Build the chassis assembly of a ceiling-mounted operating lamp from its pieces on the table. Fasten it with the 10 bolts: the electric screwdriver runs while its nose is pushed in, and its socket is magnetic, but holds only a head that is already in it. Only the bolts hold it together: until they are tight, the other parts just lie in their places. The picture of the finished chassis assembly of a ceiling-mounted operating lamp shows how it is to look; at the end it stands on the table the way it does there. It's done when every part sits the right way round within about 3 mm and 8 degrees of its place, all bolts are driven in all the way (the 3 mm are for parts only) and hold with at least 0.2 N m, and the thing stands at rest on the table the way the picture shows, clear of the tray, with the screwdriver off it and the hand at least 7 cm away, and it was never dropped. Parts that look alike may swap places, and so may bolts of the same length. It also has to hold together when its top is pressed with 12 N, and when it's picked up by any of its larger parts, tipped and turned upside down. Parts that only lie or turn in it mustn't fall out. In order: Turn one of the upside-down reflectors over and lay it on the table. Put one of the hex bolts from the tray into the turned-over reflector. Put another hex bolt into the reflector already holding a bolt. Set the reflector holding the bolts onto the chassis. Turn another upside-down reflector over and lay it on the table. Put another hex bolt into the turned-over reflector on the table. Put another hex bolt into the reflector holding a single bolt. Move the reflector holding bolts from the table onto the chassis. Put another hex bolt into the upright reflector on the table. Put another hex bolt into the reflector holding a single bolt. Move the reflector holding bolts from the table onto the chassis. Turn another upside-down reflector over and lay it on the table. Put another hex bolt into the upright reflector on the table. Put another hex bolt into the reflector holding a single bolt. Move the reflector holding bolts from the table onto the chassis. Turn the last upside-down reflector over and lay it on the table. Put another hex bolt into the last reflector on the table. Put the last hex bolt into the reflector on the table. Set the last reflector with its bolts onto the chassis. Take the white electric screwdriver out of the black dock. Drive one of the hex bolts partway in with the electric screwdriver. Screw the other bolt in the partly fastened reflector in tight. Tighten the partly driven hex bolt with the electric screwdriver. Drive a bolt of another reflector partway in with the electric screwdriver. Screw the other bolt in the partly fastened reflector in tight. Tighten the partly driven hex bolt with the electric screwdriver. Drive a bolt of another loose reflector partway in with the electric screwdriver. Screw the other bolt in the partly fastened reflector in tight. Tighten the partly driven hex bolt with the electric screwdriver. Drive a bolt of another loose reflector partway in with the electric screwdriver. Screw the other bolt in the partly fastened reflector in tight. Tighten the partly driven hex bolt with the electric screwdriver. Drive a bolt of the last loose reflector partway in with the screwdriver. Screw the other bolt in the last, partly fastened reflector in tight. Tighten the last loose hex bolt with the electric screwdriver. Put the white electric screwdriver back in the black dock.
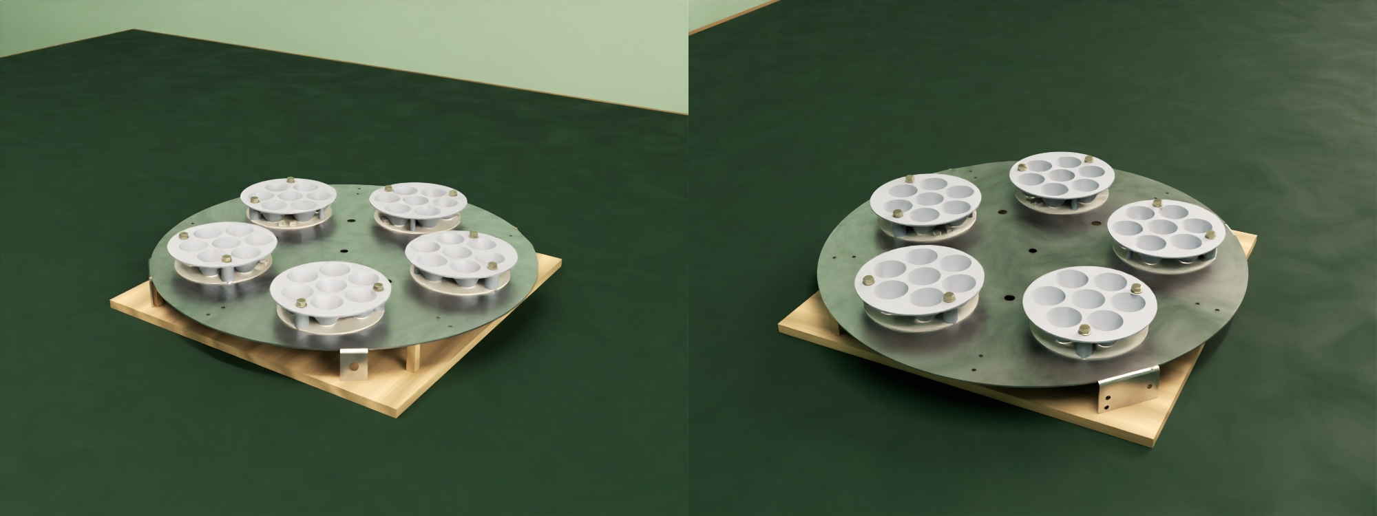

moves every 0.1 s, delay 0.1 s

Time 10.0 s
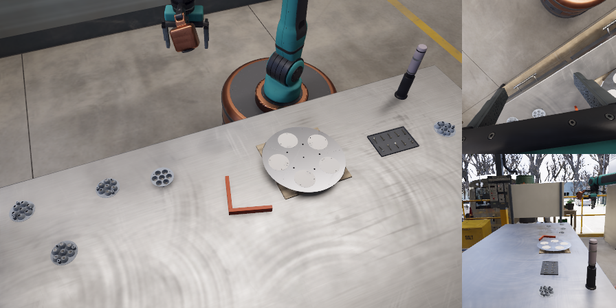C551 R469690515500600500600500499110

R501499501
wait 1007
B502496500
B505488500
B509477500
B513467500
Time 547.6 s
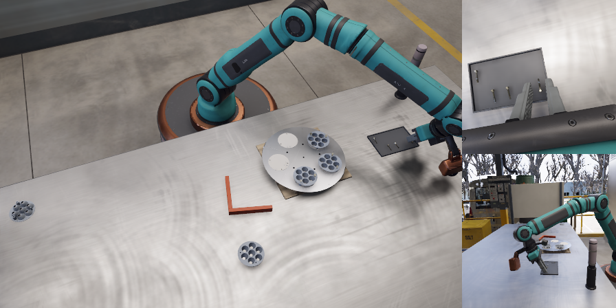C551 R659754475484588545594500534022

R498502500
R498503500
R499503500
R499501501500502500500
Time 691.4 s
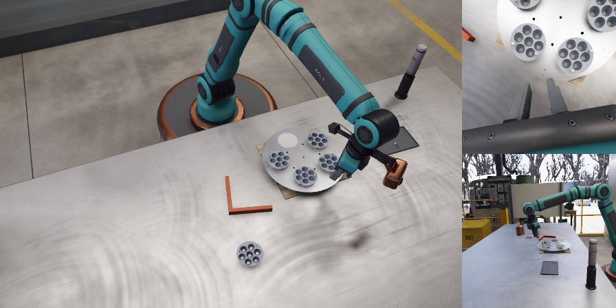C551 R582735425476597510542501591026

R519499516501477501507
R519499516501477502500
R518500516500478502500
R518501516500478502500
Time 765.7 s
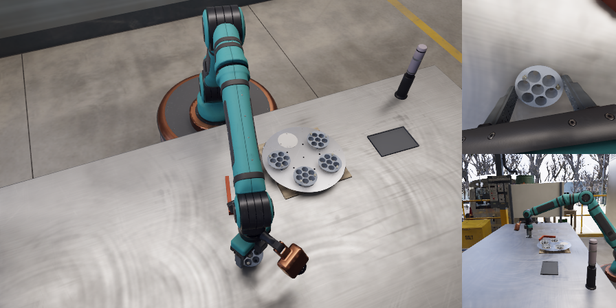C551 R517757370500600499566501575074

R501470505500499500500
R505463513500497500500
R509461527500494500500
R514464542500491500500
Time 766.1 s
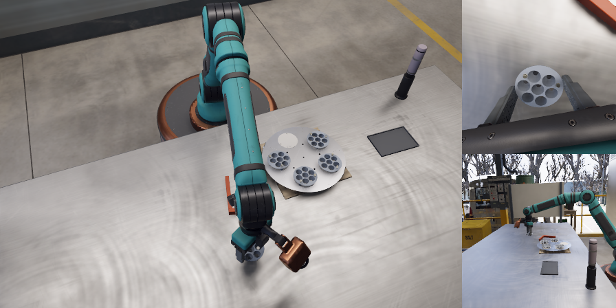C551 R518748371500600499565501576074

R517471552500489500500
R519477556500488500500
R520482558500488499500
R520484559500487499500
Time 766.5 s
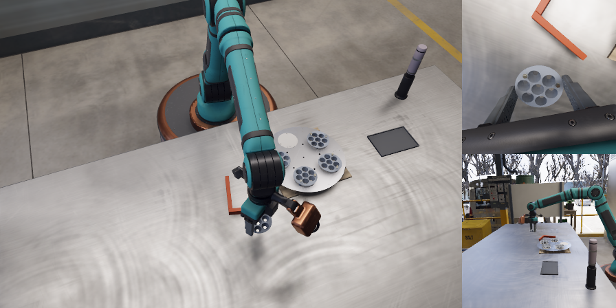C551 R524737390500600498554502584074

R520485561501487499500
R520486561501487500500
R520489561501487500500
R520492561500487500500
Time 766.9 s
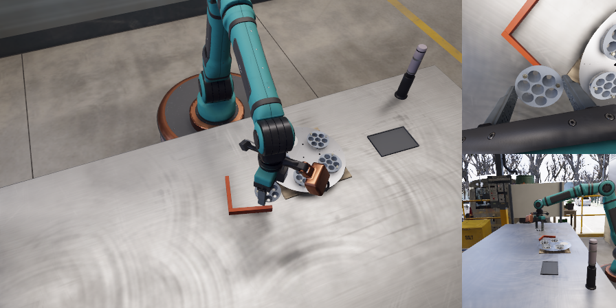C551 R532732412500600498539501592074

R520496561500487499500
R520499561500487499500
R520502560501487499500
R520504560501488500500
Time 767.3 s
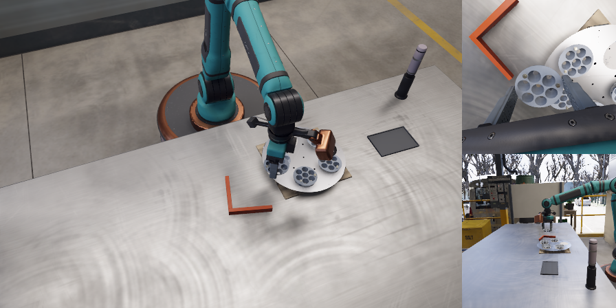C551 R539731433501600498524502597074

R520507560501488500500
R521509561500487499500
R520510561500487499500
R518512557500488499500
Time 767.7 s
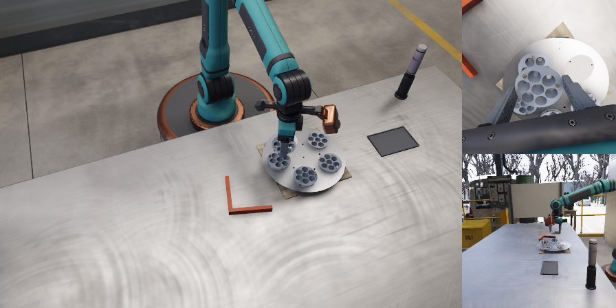C551 R546735455501600498508502600074

R515518547501490499500
R511524533501493499500
R506527518
R502523508
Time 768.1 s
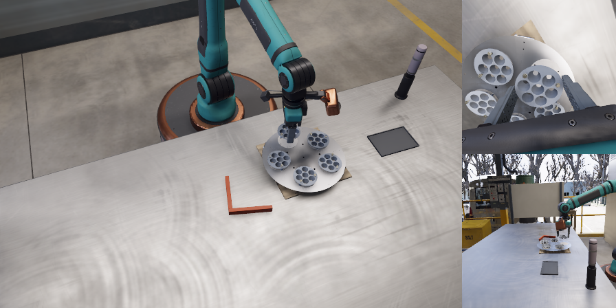C551 R551742470502600498496502600074

R500515502
R499507501500500500500
R499502500
hold
